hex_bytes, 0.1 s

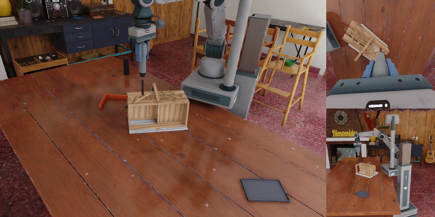R -69 314 912, 0 100 1, -58 1 -81, 35. Base. Camera 679, 2 52 85, 100 -4 0

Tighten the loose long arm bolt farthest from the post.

79D848812800800800FFB800800800
